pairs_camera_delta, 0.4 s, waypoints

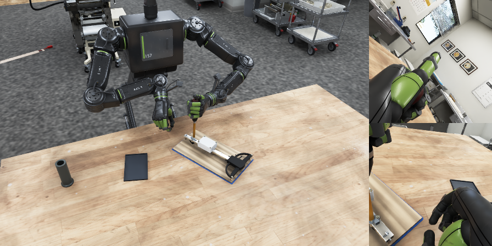R -58 29 1322, 37 84 39, -27 50 -82, 2, tips 18 35 106, 18 60 108, 6 43 74, -10 41 66, -21 39 59. L -13 -81 1195, -97 1 -24, -21 -50 84, 0, tips 68 -95 79, 21 -39 76, 5 -32 67, -11 -30 64, -29 -45 75. Base. Camera 907, 1 -79 -62

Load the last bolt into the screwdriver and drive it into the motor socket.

R: position x=+0 y=+0 z=+0 grip=-1 thumb thumb_x=+0 thumb_y=+1 thumb_z=+0 index index_x=+0 index_y=-1 index_z=+1 middle middle_x=+0 middle_y=+0 middle_z=+0 ring ring_x=+0 ring_y=+0 ring_z=+0 little little_x=+0 little_y=+0 little_z=+0 | L: position x=+0 y=-1 z=+0 rotation rx=+0.0 ry=+0.2 rz=-0.2 thumb thumb_x=-3 thumb_y=-1 thumb_z=+0 index index_x=+0 index_y=+0 index_z=-4 middle middle_x=+0 middle_y=-2 middle_z=-5 ring ring_x=-1 ring_y=-1 ring_z=-3 little little_x=+0 little_y=+0 little_z=-1 | base forward=+0 left=+0 turn_left=+0.0
